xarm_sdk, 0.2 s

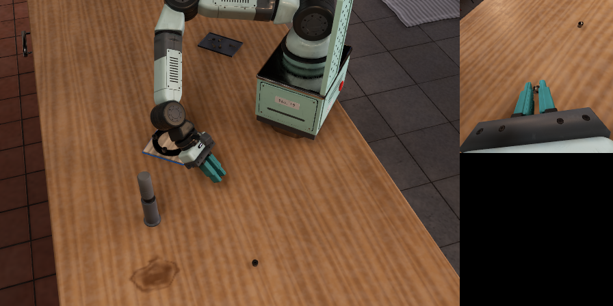R 89 386 828, -66 0 -75, 2 100 -1, 15. Camera -339 1163 1928, 30 -59 -75, -89 -45 0
arm.set_servo_cartesian([88.8, 385.6, 827.9, -179.3, -41.5, 178.7])
arm.set_gripper_position(137)

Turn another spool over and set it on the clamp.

arm.set_servo_cartesian([114.9, 370.4, 832.8, -179.7, -31.0, 175.3])
arm.set_gripper_position(84)
